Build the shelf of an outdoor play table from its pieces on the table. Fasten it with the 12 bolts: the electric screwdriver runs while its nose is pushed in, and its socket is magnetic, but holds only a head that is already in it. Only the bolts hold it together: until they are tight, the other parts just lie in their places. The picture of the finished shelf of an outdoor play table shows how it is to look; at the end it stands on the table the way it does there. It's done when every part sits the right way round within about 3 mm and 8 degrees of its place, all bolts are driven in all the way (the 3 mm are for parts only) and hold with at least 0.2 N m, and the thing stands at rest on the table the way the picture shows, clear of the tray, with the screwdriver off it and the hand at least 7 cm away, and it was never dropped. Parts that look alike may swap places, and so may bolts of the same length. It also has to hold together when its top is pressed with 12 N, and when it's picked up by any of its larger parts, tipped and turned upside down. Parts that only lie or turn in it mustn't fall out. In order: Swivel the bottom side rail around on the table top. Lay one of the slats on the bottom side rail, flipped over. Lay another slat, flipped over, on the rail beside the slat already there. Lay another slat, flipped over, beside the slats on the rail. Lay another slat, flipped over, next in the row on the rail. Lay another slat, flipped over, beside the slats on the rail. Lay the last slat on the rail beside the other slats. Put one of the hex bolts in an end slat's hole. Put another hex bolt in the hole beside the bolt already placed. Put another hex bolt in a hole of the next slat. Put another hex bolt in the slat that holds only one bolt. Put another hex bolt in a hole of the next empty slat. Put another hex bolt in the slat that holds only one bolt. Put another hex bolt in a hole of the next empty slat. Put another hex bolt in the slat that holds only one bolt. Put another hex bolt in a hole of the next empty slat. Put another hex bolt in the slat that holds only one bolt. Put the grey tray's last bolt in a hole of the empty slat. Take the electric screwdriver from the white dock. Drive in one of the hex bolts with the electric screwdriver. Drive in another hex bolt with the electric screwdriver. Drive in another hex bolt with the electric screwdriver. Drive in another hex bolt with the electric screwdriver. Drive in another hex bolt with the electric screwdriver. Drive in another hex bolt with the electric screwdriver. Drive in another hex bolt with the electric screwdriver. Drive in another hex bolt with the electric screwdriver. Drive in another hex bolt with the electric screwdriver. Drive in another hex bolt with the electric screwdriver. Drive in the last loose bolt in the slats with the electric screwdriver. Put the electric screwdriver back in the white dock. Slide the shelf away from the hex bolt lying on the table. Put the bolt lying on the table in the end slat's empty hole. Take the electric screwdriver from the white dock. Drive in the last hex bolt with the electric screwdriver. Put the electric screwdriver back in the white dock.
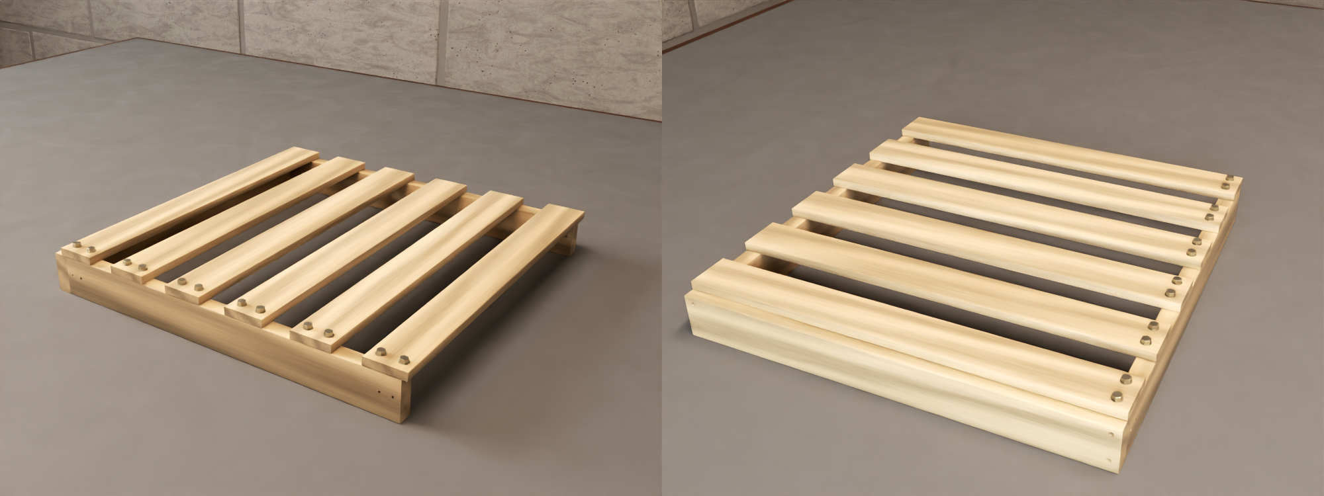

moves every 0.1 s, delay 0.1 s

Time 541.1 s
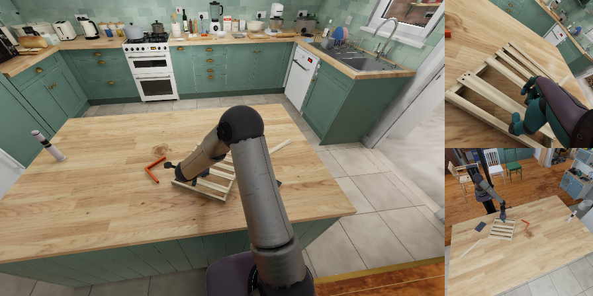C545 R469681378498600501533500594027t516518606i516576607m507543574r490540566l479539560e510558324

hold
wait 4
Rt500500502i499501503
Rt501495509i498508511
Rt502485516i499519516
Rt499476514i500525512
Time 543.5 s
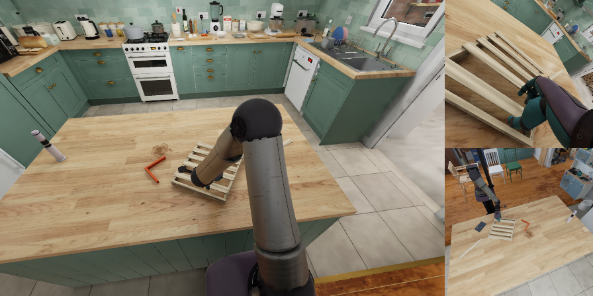C545 R488681370499600501534499594033t515513624i515579625m507543574r490540566l479539560e517552319

R533501488t500502500i500496500
R521501492t501511498i501487498m500500498r500500498l500501498
R511500496t501519496i502480496m500500497r500500497l501500497
Rt500499500i500504500m500500501r500500501l500500501
Ri499512502l500500502
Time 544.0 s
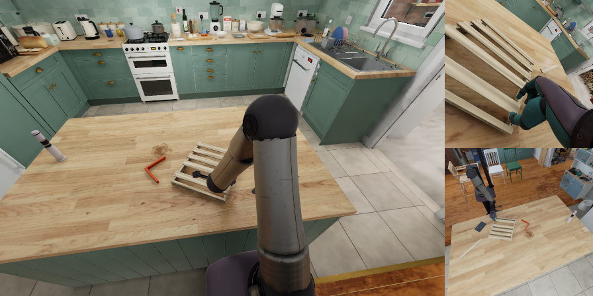C545 R503679366500600500536500593015t516525623i516565623m507543572r490540564l479539558e524546317

hold
hold
hold
Rt500499500
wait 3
R501501499
R501503499
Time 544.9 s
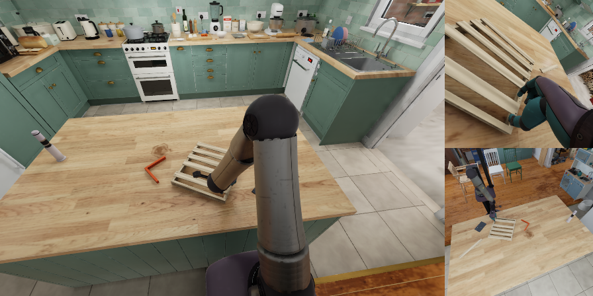C545 R504679366500600500536500593029t515516624i515577625m507543574r490540566l479539560e524546317

R500507499
R500510499
R500511499
R501511499500501500500
R501508500
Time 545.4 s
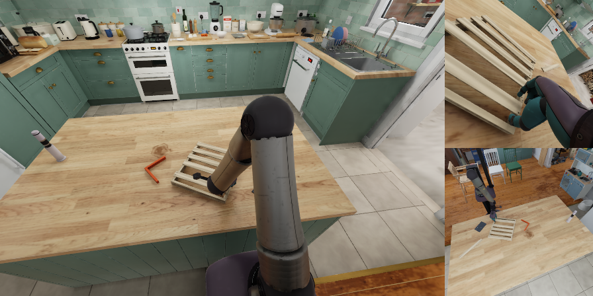C545 R504683366500600500536500593029t515516624i515577625m507543574r490540566l479539560e523549320

R501505500
hold
R501500499
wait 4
Rt500505500i500495500
hold
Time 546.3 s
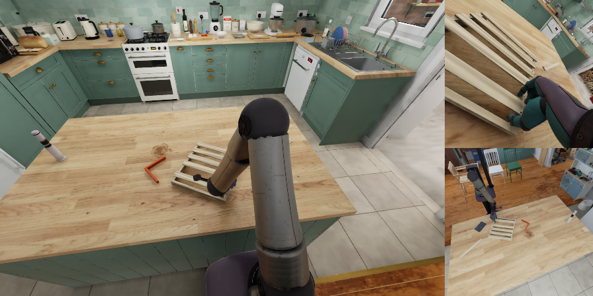C545 R504685366500600500536500593029t515516624i515577625m507543574r490540566l479539560e522550322

Rt500505500i500495500
Rt500504500i500495500
Rt500503500i500495500
Rt500503500i500495500
Rt500504500i500495500
